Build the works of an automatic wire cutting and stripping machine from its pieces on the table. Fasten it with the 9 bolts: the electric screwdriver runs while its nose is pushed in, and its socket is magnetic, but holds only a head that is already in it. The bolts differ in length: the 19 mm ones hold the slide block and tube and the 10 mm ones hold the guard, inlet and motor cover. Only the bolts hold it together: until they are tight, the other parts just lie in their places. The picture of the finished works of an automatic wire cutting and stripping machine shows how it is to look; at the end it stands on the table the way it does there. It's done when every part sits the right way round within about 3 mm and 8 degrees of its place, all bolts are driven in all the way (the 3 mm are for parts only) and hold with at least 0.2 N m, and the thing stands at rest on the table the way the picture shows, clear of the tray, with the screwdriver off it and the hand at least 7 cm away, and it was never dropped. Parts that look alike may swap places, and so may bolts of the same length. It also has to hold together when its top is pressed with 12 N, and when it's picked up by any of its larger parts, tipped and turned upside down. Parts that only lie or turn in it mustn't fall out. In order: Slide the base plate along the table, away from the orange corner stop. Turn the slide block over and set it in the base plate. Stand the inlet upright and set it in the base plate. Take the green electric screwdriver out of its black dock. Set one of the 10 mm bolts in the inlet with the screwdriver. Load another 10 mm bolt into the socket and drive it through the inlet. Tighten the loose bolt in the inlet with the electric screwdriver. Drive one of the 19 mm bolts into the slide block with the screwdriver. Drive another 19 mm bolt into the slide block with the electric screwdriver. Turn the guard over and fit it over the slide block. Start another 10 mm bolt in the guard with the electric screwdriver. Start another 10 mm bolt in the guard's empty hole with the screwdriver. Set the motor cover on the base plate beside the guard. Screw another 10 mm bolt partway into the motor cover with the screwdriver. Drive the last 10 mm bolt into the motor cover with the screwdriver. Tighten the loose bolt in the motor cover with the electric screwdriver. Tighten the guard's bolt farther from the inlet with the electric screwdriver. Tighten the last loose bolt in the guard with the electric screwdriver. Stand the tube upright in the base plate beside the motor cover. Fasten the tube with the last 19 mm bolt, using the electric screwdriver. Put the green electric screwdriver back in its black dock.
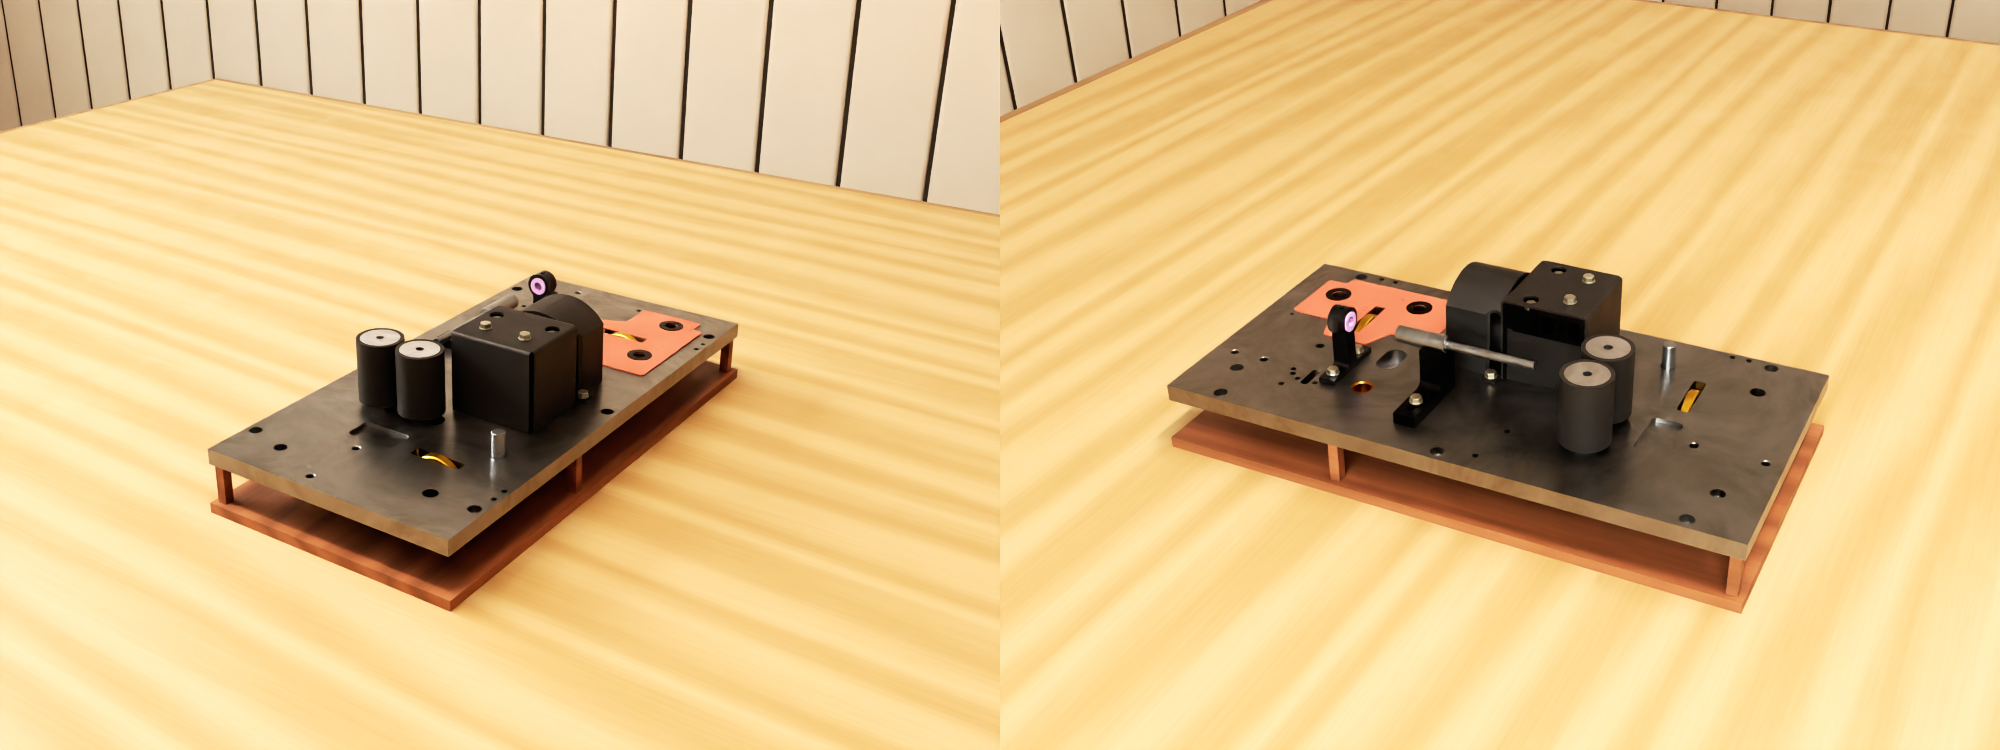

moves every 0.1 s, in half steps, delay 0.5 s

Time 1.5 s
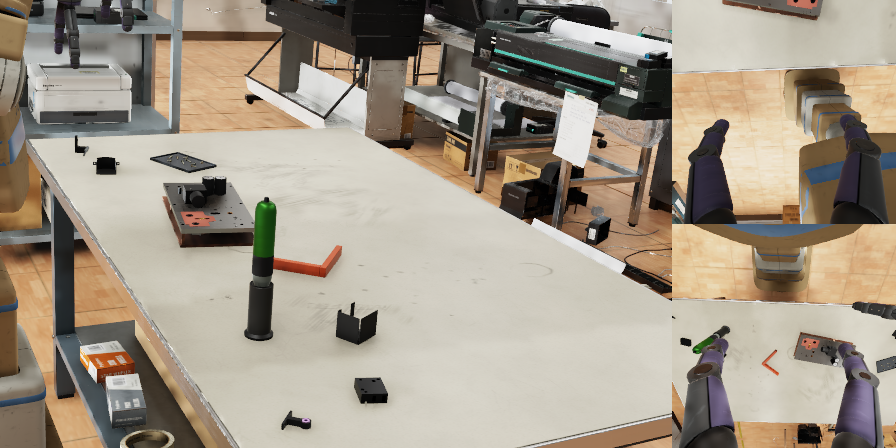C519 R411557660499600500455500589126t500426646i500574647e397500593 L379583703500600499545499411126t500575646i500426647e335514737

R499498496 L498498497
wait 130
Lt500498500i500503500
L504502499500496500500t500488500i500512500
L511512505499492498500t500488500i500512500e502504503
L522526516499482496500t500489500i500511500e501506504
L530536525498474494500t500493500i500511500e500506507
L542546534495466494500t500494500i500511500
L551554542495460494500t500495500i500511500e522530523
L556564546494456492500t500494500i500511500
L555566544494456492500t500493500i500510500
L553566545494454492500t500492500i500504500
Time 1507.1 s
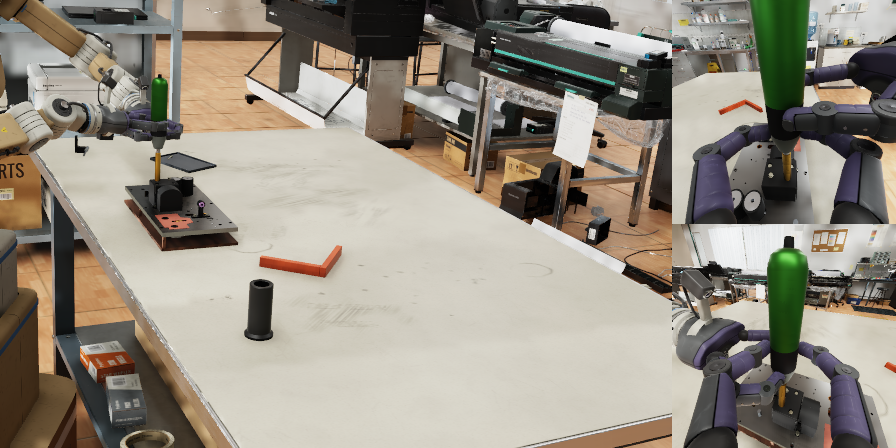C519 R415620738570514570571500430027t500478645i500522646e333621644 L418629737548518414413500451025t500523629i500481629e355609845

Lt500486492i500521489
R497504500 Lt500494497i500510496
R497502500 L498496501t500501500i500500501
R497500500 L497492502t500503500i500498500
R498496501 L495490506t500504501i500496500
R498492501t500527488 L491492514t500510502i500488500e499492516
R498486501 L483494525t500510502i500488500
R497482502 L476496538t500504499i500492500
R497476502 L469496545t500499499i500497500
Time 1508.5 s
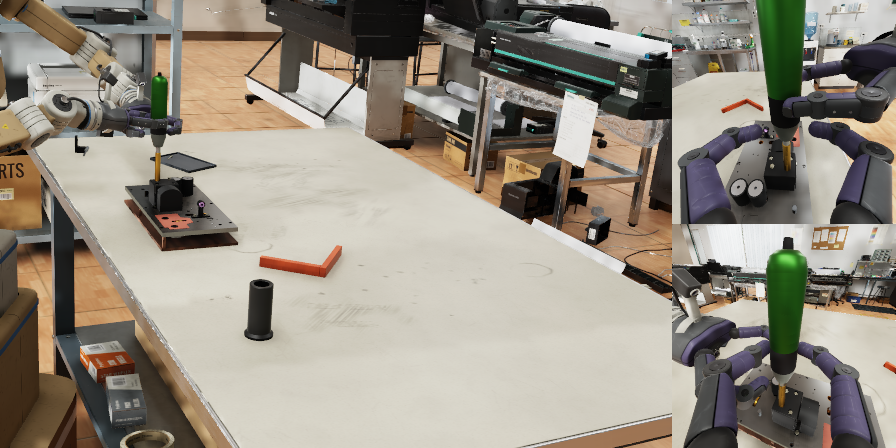C519 R415619738570516570571501429027t500478646i500521646e334620643 L415628742548518414413500451049t500535631i500469630e353608851

L495496504
hold
hold
hold
hold
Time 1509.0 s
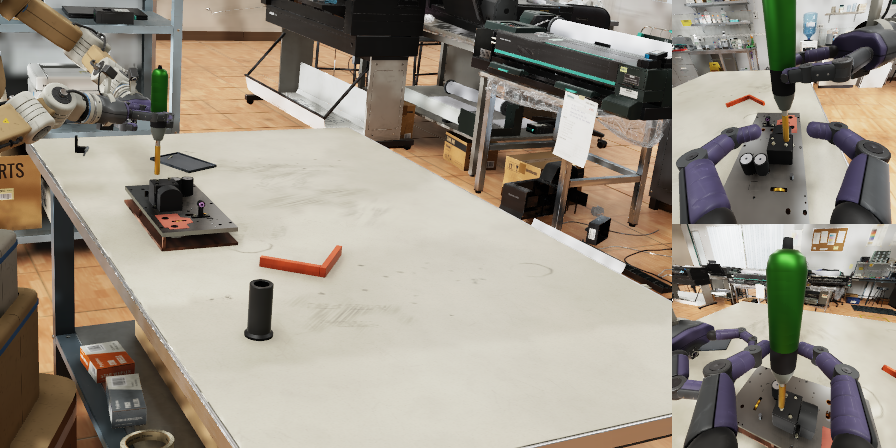C519 R415616738570515570571500429027t500478646i500521646e335620643 L409628752548518414413500451047t500532630i500468630e347607860

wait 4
Rt500528488
hold
hold
Ri500461478
R498494501
R501486502 L501498502
R508482504 L509498506
R519488509 L521498509
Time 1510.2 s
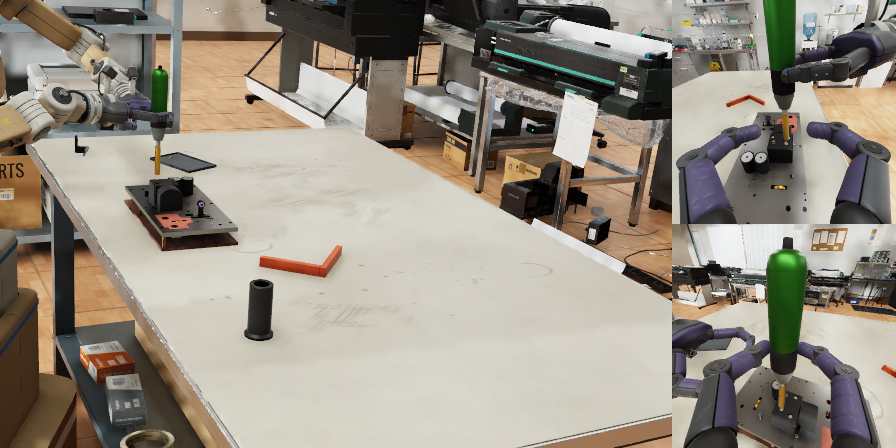C519 R415616738570515570571500429027t500478646i500521646e335620643 L409627752548518414413500451047t500532630i500468630e347607861

R527496513502500499500 L527500510
R523504511 L520506507
R512506506 L508508504e506496495
R502502503 L500504500
L498500501
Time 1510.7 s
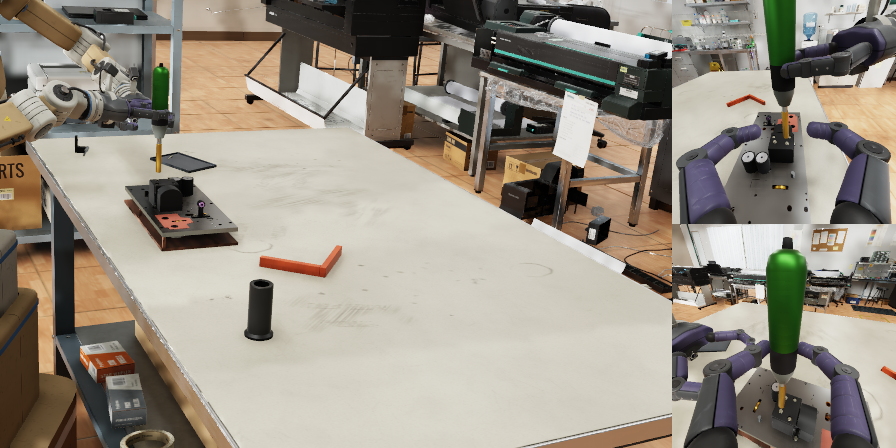C519 R416614738570515570571500429027t500478646i500521645e336619644 L410627753548518414413500451047t500532630i500468630e347607861

hold
hold
hold
hold
hold
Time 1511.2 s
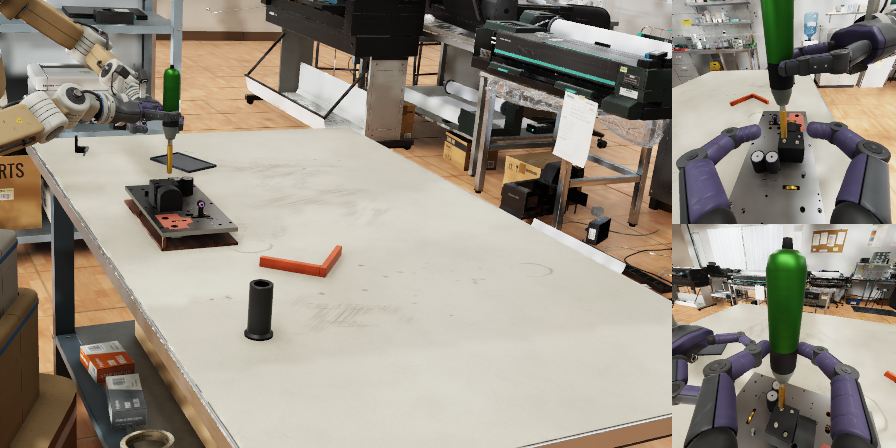C519 R421615740570514570571501429027t500478646i500521645e339619647 L414629754548518414413500451047t500532630i500468630e348606860

hold
hold
hold
hold
hold
Rt500528487
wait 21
R497498500
R497500500i500462479
R497504500
hold
hold
hold
hold
hold
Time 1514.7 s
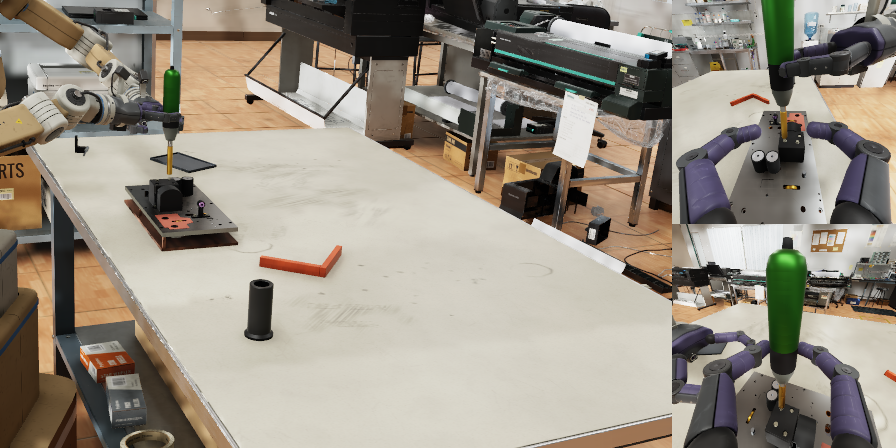C519 R421616740570515570571501429027t500478646i500521645e338620647 L414629754548518414413500451047t500532630i500468630e348606860

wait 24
Rt500529487
hold
hold
hold
hold
hold
hold
hold
hold
hold
hold
hold
hold
hold
hold
hold
hold
hold
hold
hold
hold
R498498501
hold
R497498500
hold
R497498500
R497500500
hold
R497500500
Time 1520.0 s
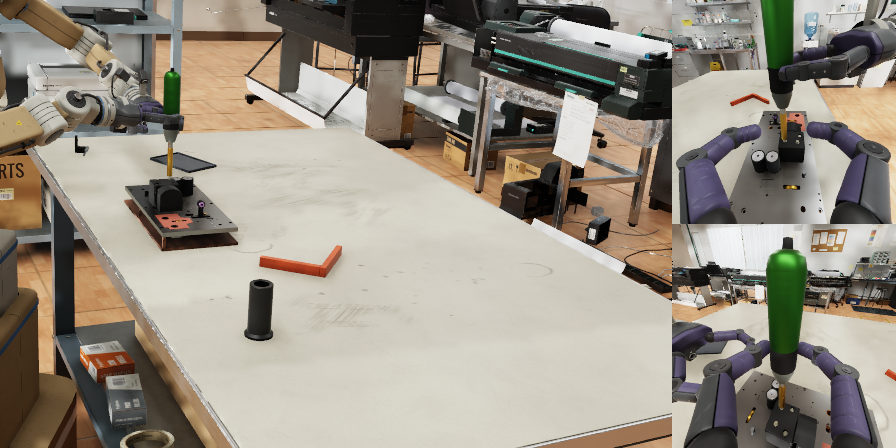C519 R421617741570515570571501429027t500478646i500521645e338620647 L414629754548518414413500451047t500532630i500468630e348606860

R497500500
R497500500i500462480
R497500500
hold
R497496500
hold
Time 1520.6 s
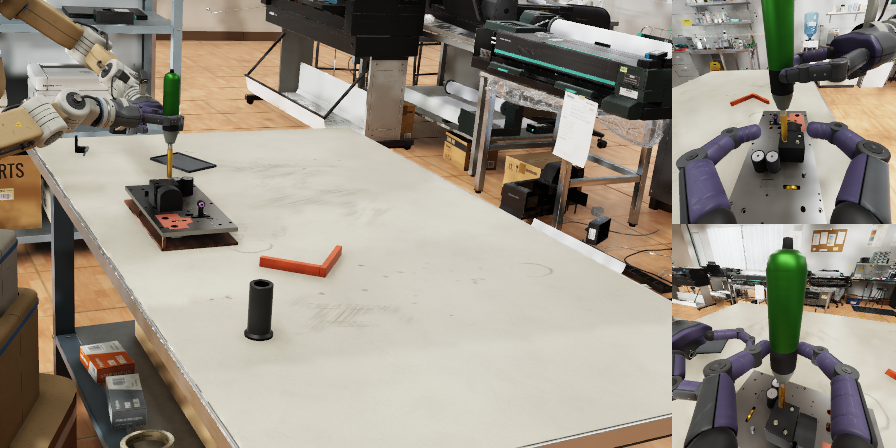C519 R421618740570515570571500429027t500478646i500521645e338620647 L414629754548518414413500451047t500532630i500468630e348606860

hold
hold
hold
hold
hold
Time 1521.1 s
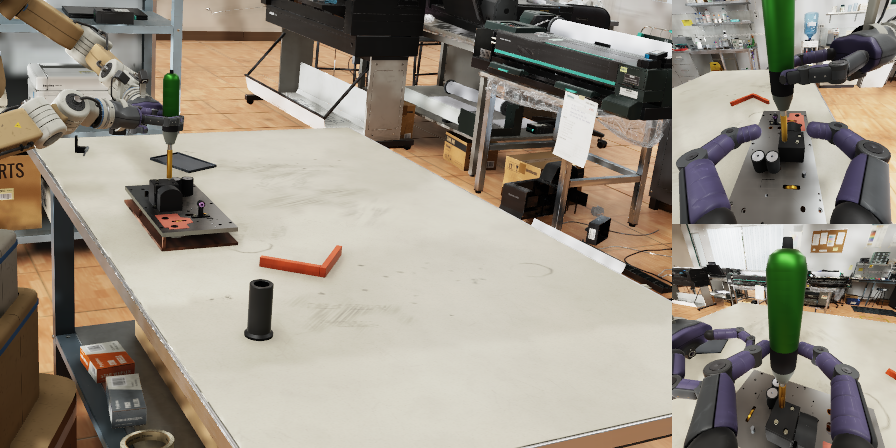C519 R421618740570514570571501429027t500478646i500521646e337621648 L414629754548518414413500451047t500532630i500468630e348606860

hold
hold
R498498501 L506496488
R498502501 L516494474
L527490458
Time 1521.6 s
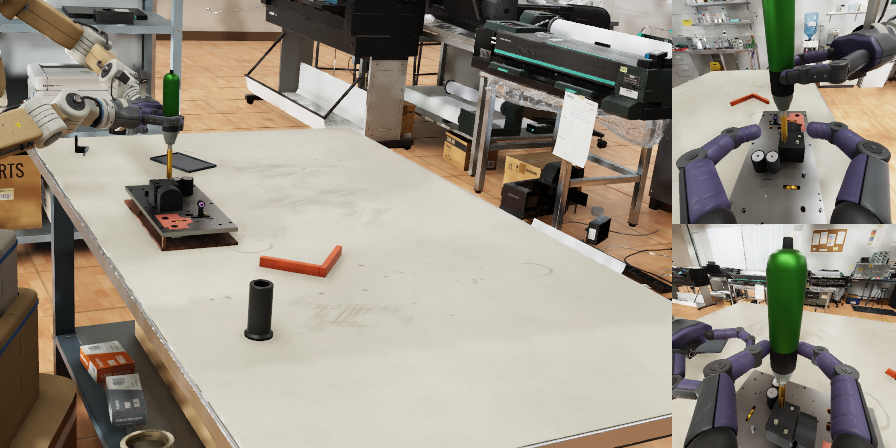C519 R421618740570515570571501429027t500478646i500521646e337620647 L414629754548518414413500451047t500532630i500468630e348606860

L529484449
L527482448
R497502500 L521486457t500498499i500503500
R497504500 L514494472t500496499i500505500
R497506502 L508498484t500496500
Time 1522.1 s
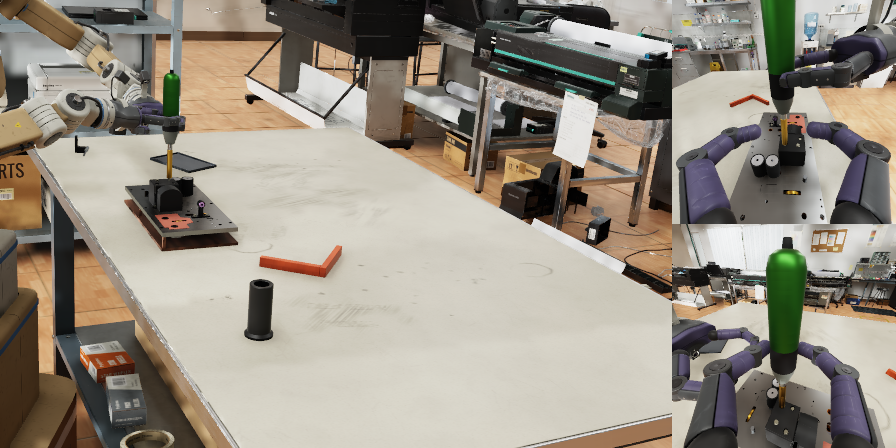C519 R421618741570514570571500429027t500478646i500521646e337621648 L416629752548518414413500451047t500532630i500468630e350606858

R497508502 L502502493t500493500i500505500
R498510501 L499506498i500505500
R497510500t500529486 L497506500i500505500
R497508500 Lt500503500i500505500
R497508500 L498500501i500505500
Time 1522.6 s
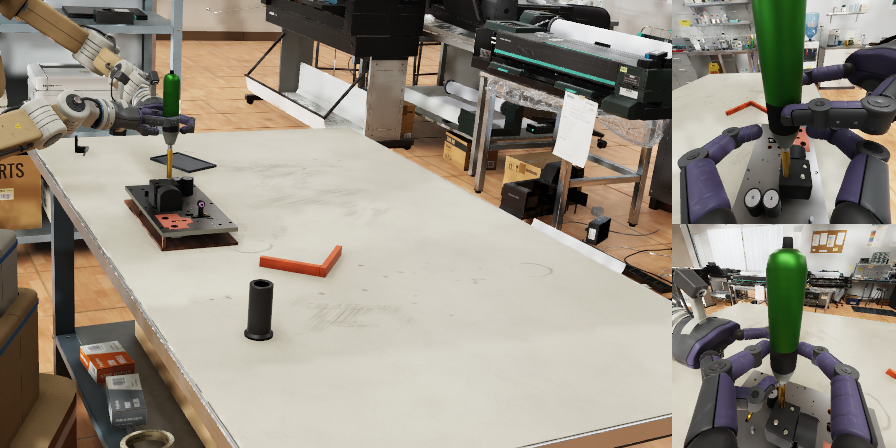C519 R421618740570514570571501429027t500478646i500521646e337621648 L423626741548518414413500451043t500530630i500470630e356606847

R498508501 L497500502t500501500i500502500
R498508501t500528487 Lt500492497i500511495
R497508500 Lt500485493i500520488
R497496500500500500500 L497496500t500483492i500525484
L498496501t500486493i500523485
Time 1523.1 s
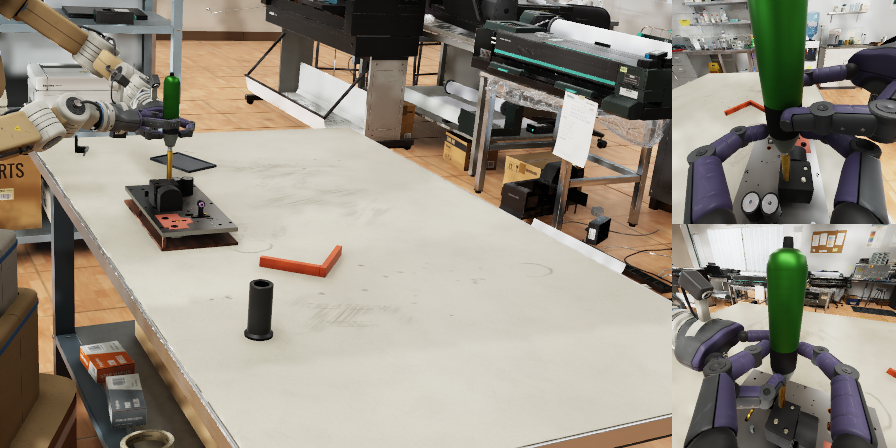C519 R421619740570514570571501429027t500478645i500522646e337621648 L423628739548518414413500451031t500525630i500477630e357607845

Lt500484493i500525485
Li500525486
hold
hold
R500504500
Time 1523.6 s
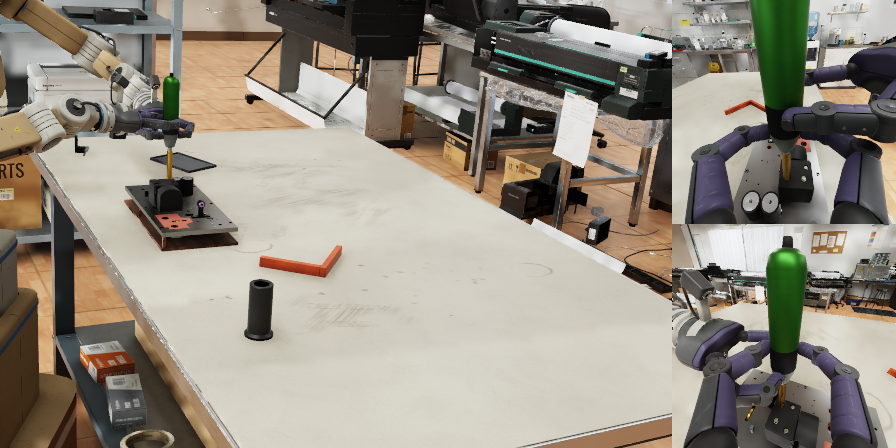C519 R421619740570513570571501430027t500478645i500522646e337621648 L423628739548518414413500451025t500522628i500480629e356607845

R500512500498502501500 L496500501500498500500
R499514498497502502500 Li500525485
L493496500
L496496501
R499510498498500501500
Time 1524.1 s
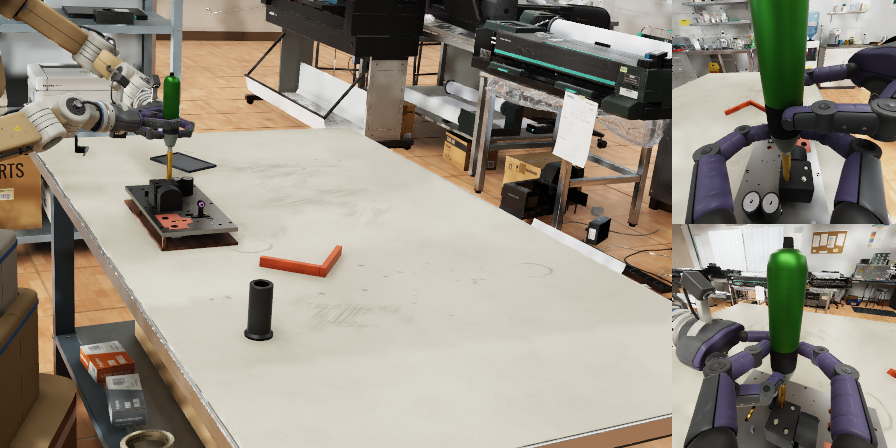C519 R421619740570513570571501430027t500478645i500522646e337621648 L423628740548518414413500451025t500522629i500481630e357607845

hold
hold
L496496501
R497508500
hold
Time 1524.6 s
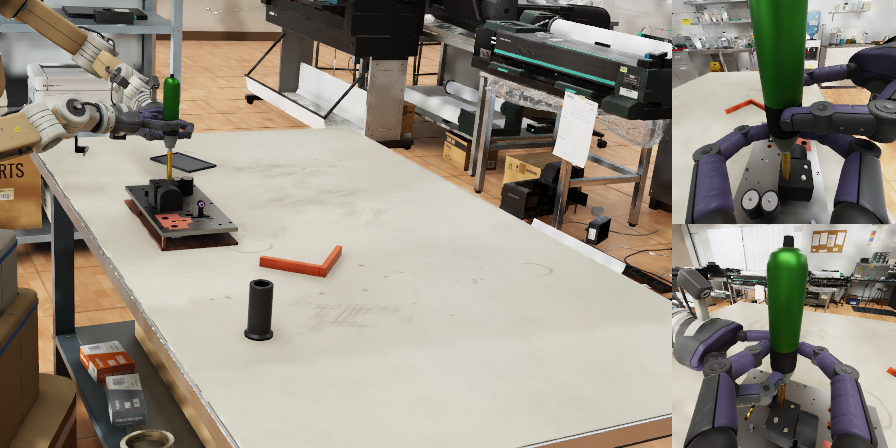C519 R421620740570514570571500429027t500478645i500522646e337622648 L423629740549518415413500450025t500522629i500480630e356608845

R499510498 L497496502
Ri500461478 Lt500484491
Ri500459477
Ri500460478 Lt500484490
hold
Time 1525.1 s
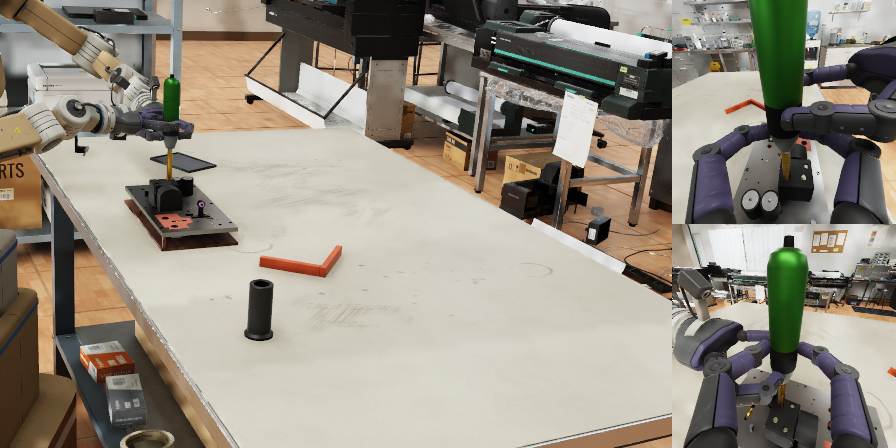C519 R421620740570514570571500430027t500478645i500522646e336622648 L423629740549518415413500450025t500522629i500480630e356608845

hold
hold
hold
hold
hold
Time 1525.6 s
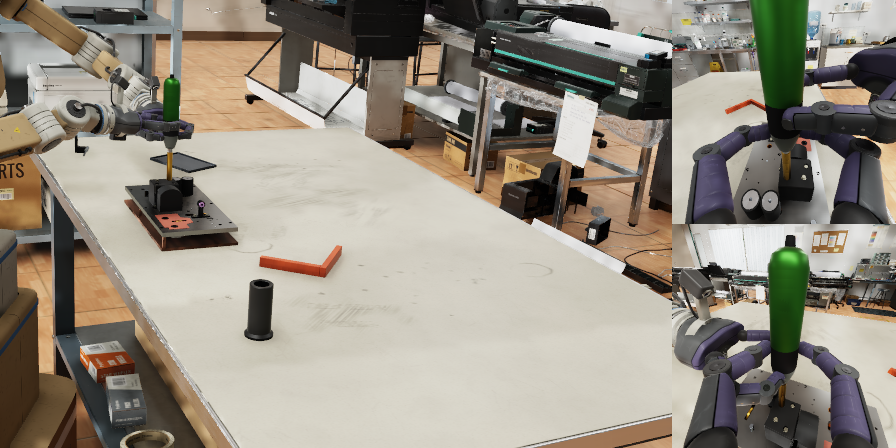C519 R421620740569514571571500430027t500479645i500522646e336622648 L423629740549518415413500450025t500522630i500481630e356608845

Rt500527488
hold
Li500525486
hold
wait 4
R499508498 Lt500490494i500516492
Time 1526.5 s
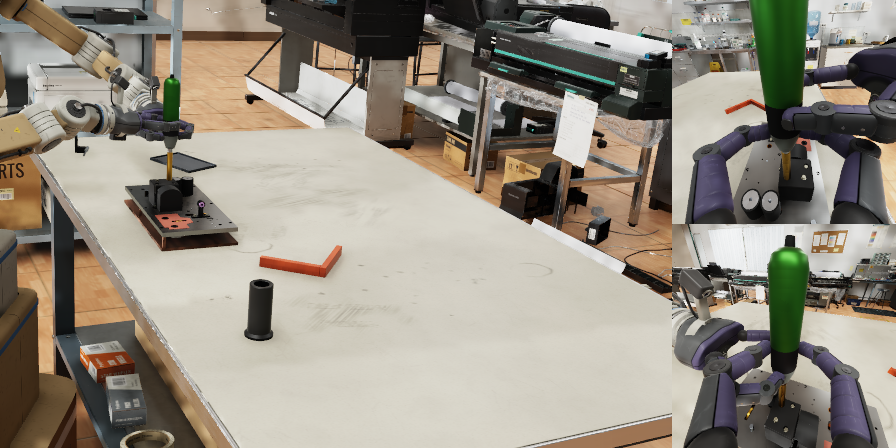C519 R421620740570514571571500430027t500479645i500522646e336622648 L423629740549518415413500450025t500522630i500480630e356608845

R499506498i500460478 Lt500498499i500504499
R499504498 L497494502t500502500i500499500
R500500500 L495492504t500504500i500497500
R498494501 L490488507t500507500i500492499
R497488500 L485490516t500510501i500488499
R496482501 L480494530t500506500
R498480501 L473496544i500495500
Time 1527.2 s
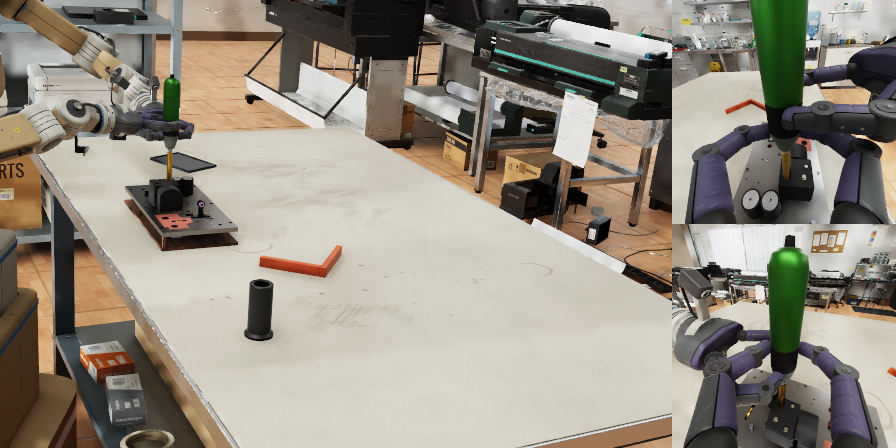C519 R421620740570514570571500430027t500479645i500522646e336622648 L423629740549518415413500450027t500523630i500480631e356608845

R498474501 L468494551
R496476501 L469494550i500501500
R496488501 L474496539
L483496527
L489498515
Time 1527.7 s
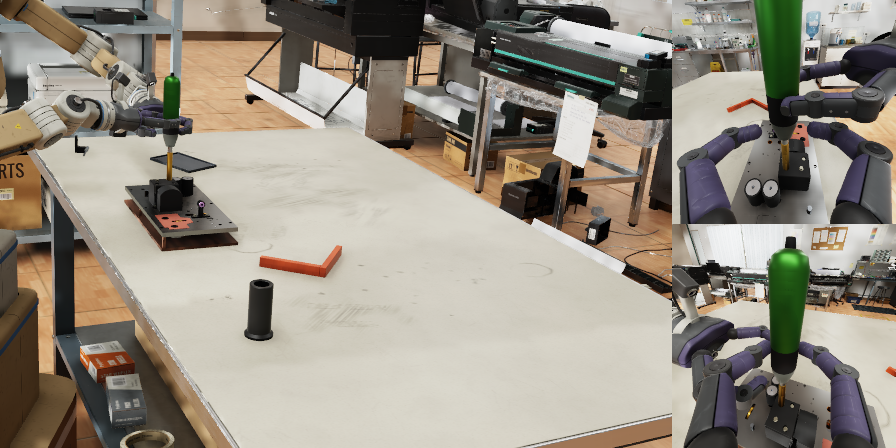C519 R421619740570516570571501429027t500479645i500522646e337621648 L420628744549518415413500450048t500533630i500468630e354607849

R499496498
hold
hold
hold
Ri500460477
